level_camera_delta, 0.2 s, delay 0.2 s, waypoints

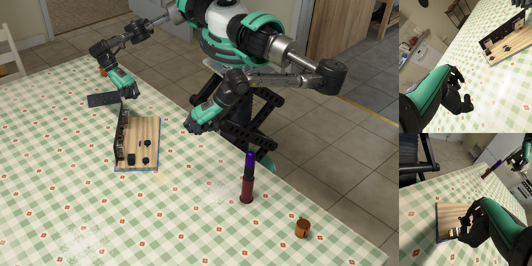R -289 931 1358, 0 100 0, 84 0 -55, 12, tips 17 28 107, 18 65 108, 6 45 63, -10 43 56, -22 42 51. L 4 832 1014, 0 100 0, 99 0 15, 19, tips 16 -23 106, 17 -71 108, 6 -44 74, -10 -40 66, -22 -39 59. Base. Camera 1069, 0 63 77, 100 1 0

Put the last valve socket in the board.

R550540440500452500488t500505497i501493497m500500500r500500500l500500500 L500501500500500500501t500500501i500500500m500500500r500499500l500500499 B500500500
